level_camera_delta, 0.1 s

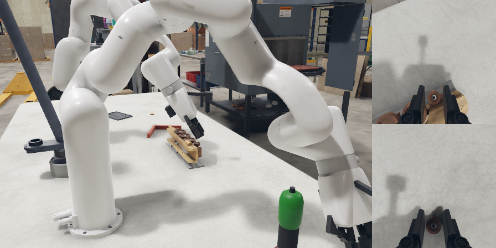R 333 408 512, 18 87 -47, -94 0 -35, 27. L 33 323 1011, 49 87 -4, -8 0 -100, 26. Camera 1201, 0 29 96, 100 1 0

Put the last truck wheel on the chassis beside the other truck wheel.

R500500500500500500492 L500500500500500500500
